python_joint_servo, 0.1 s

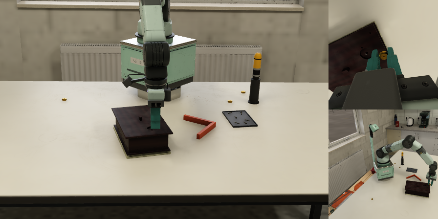R joints 53 55 11 84 -14 42 -82, 390 -435 116, 1 0 -100, 71 -70 1, 19. Camera 1315 -1418 710, -62 69 -38, 74 68 2
arm.servo_j([0.927, 0.968, 0.193, 1.468, -0.240, 0.728, -1.428])
arm.gripper.move(0.019)

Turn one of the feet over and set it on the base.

arm.servo_j([0.999, 0.973, 0.178, 1.424, -0.215, 0.763, -1.430])
arm.gripper.move(0.014)
